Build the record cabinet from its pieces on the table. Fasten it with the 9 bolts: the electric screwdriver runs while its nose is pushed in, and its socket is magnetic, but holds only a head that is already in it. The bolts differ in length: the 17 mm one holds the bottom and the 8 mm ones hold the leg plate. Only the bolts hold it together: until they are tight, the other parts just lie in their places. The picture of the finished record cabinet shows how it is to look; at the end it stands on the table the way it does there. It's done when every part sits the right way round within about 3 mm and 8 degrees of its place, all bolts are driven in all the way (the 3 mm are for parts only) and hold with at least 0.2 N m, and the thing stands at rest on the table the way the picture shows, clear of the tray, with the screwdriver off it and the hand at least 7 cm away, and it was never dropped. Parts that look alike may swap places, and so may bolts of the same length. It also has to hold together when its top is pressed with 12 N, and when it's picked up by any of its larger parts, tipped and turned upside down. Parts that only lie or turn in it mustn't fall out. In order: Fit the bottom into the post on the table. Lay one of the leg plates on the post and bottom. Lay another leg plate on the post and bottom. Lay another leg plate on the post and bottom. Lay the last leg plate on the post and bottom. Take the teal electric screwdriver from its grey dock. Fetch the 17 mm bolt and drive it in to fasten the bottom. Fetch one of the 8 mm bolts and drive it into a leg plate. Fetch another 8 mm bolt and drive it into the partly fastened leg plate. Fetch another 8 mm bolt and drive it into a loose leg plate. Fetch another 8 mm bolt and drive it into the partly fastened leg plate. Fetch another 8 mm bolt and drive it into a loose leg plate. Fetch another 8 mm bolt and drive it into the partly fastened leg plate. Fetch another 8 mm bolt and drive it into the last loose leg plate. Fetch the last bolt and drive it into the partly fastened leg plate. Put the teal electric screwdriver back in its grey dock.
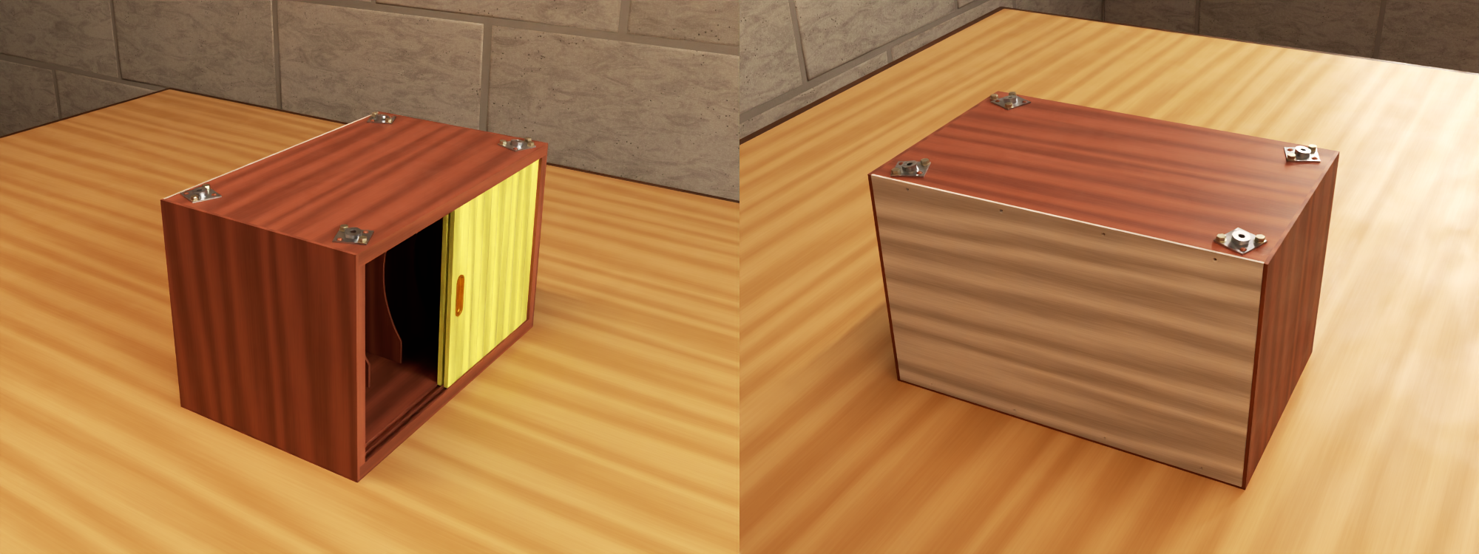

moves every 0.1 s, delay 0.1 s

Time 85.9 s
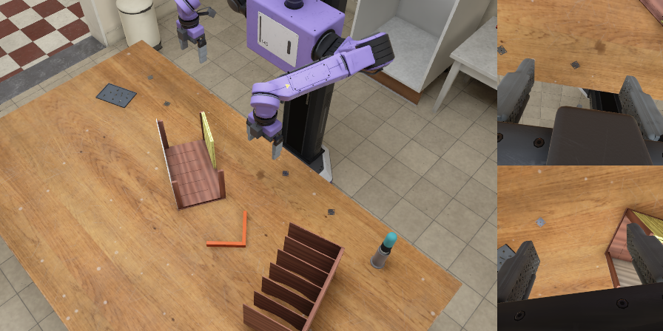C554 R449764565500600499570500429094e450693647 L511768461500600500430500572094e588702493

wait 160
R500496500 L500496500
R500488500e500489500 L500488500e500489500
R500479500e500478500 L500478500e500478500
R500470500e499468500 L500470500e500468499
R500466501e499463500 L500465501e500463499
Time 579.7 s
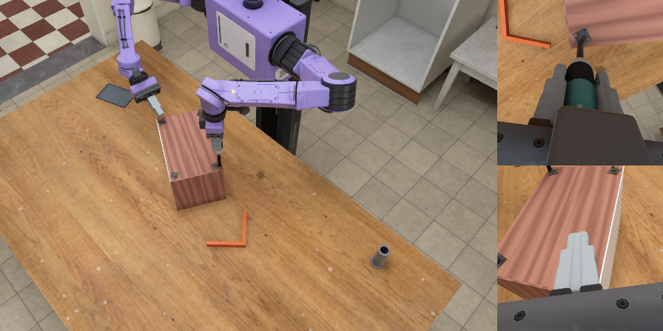C554 R424782507554540426419500441000e386732626 L475767463500600499501501600031e559707459

hold
hold
hold
hold
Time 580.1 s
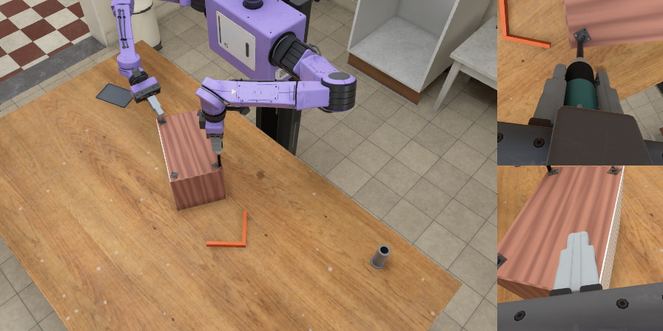C554 R424782507554540426419500441000e386732626 L475767463500600499501501600031e559707459

hold
hold
hold
hold
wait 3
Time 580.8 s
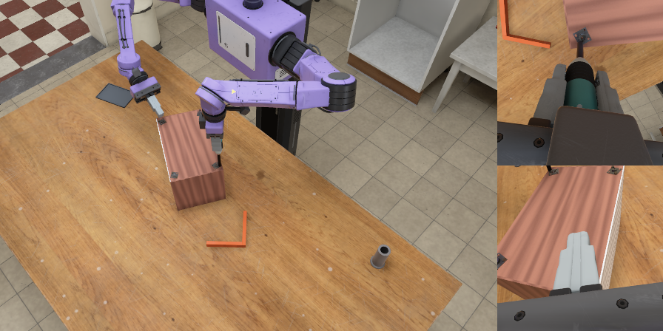C554 R424782507554540426419500441000e386732626 L475767463500600499501501600031e559707459

hold
hold
hold
hold
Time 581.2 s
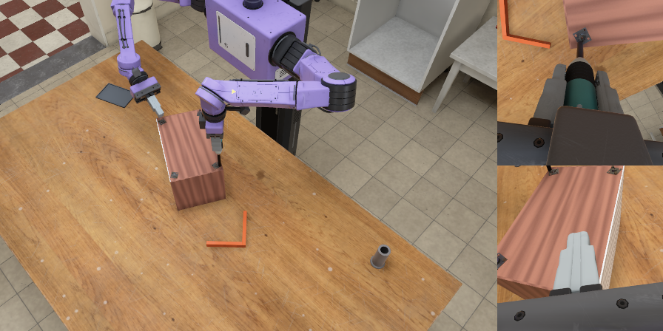C554 R424782507554540426419500441000e386732626 L475767463500600499501501600031e559707459

hold
hold
hold
hold
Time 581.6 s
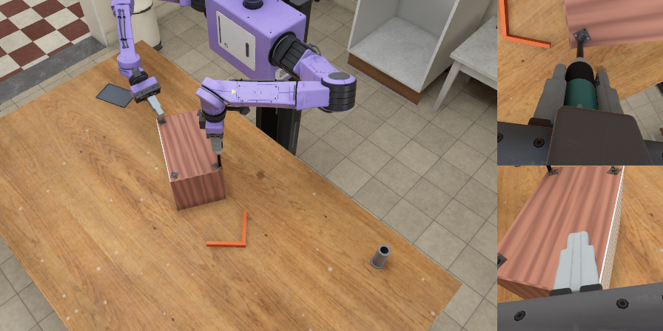C554 R424782507554540426419500441000e386732626 L475767463500600499501501600031e559707459

hold
hold
hold
hold
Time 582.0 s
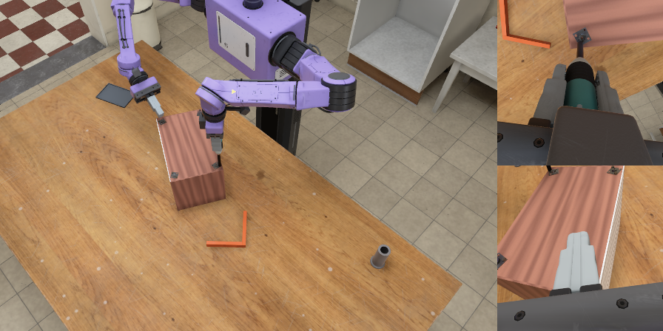C554 R424782507554540426419500441000e386732626 L475767463500600499501501600031e559707459

hold
hold
hold
hold
